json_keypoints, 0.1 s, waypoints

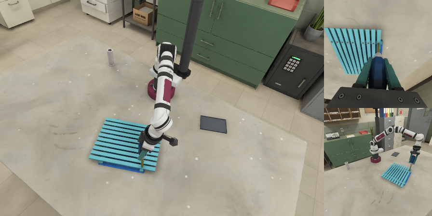R 478 202 148, 9 -24 -97, 94 34 0, 34. Camera 809 435 902, -59 -30 -75, -54 84 9
{"arm": {"points": [467.3, 230.5, 264.1, 452.5, 193.2, 147.9, 502.9, 211.4, 148.0]}}

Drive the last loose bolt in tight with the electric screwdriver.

{"arm": {"points": [467.6, 230.3, 261.0, 468.2, 198.8, 144.7, 487.1, 205.5, 144.8]}}
